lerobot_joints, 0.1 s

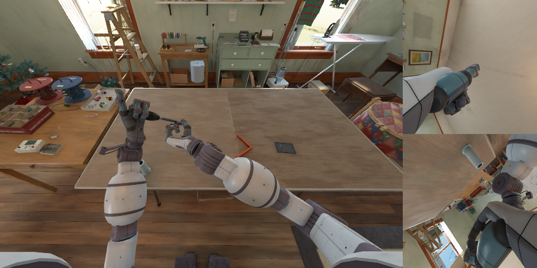R joints 39 28 -55 129 -5 -38 -75, 596 112 1064, 97 18 16, -11 92 -37, 0, tips 26 50 133, 28 66 134, 9 55 83. L joints 13 6 8 117 148 -55 1, 496 181 1219, -30 -64 71, -91 -4 -42, 0, tips 87 -116 98, 31 -50 95, 7 -49 90. Torso joints 522. Base. Head 0 50. Camera 161 0 1492, 64 0 -77, 0 -100 0
{"right_j1.pos": 38.6, "right_j2.pos": 27.6, "right_j3.pos": -54.6, "right_j4.pos": 128.8, "right_j5.pos": -5.1, "right_j6.pos": -38.3, "right_j7.pos": -75.0, "right_grip.pos": 0, "right_thumb_x.pos": 25.5, "right_thumb_y.pos": 50.4, "right_thumb_z.pos": 132.9, "right_index_x.pos": 27.8, "right_index_y.pos": 66.0, "right_index_z.pos": 134.3, "right_middle_x.pos": 8.6, "right_middle_y.pos": 54.7, "right_middle_z.pos": 83.1, "left_j1.pos": 13.1, "left_j2.pos": 5.7, "left_j3.pos": 7.8, "left_j4.pos": 116.8, "left_j5.pos": 147.9, "left_j6.pos": -54.9, "left_j7.pos": 1.2, "left_grip.pos": 0, "left_thumb_x.pos": 87.3, "left_thumb_y.pos": -115.9, "left_thumb_z.pos": 97.8, "left_index_x.pos": 31.1, "left_index_y.pos": -50.0, "left_index_z.pos": 95.4, "left_middle_x.pos": 6.6, "left_middle_y.pos": -48.9, "left_middle_z.pos": 90.0, "t1.pos": 522.4, "forward.pos": 0.0, "left.pos": 0.0, "turn_left.pos": 0.0, "pan.pos": 0.0, "tilt.pos": 50.1}

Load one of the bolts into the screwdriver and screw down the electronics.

{"right_j1.pos": 38.8, "right_j2.pos": 27.3, "right_j3.pos": -54.9, "right_j4.pos": 129.1, "right_j5.pos": -5.6, "right_j6.pos": -39.8, "right_j7.pos": -75.5, "right_grip.pos": 0, "right_thumb_x.pos": 25.7, "right_thumb_y.pos": 52.1, "right_thumb_z.pos": 132.4, "right_index_x.pos": 27.7, "right_index_y.pos": 63.5, "right_index_z.pos": 132.8, "right_middle_x.pos": 8.6, "right_middle_y.pos": 54.9, "right_middle_z.pos": 82.7, "left_j1.pos": 13.2, "left_j2.pos": 5.7, "left_j3.pos": 7.7, "left_j4.pos": 116.8, "left_j5.pos": 148.0, "left_j6.pos": -55.0, "left_j7.pos": 1.3, "left_grip.pos": 0, "left_thumb_x.pos": 83.3, "left_thumb_y.pos": -118.0, "left_thumb_z.pos": 98.2, "left_index_x.pos": 31.1, "left_index_y.pos": -49.0, "left_index_z.pos": 90.4, "left_middle_x.pos": 6.9, "left_middle_y.pos": -49.6, "left_middle_z.pos": 85.8, "t1.pos": 522.5, "forward.pos": 0.1, "left.pos": -0.1, "turn_left.pos": 0.0, "pan.pos": 0.1, "tilt.pos": 50.2}
